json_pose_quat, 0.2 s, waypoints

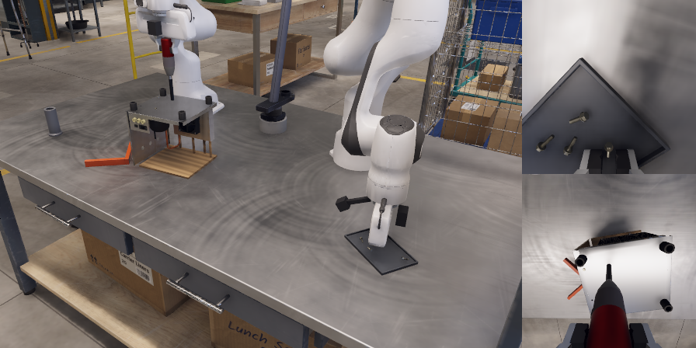R 355 -129 1104, -1 -1 -100, 0 100 -1, 34. L 408 581 775, 0 0 -100, -97 -26 0, 11. Camera 1266 853 1408, -71 -51 -48, -58 81 0
{"right": {"position": [0.355, -0.129, 1.104], "rotation": [0.003, 0.002, -1.000, 0.003], "gripper": 0.034}, "left": {"position": [0.408, 0.581, 0.775], "rotation": [0.002, -0.794, 0.607, 0.000], "gripper": 0.011}}

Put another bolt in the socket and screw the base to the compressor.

{"right": {"position": [0.356, -0.129, 1.101], "rotation": [0.001, 0.001, -1.000, 0.001], "gripper": 0.000}}
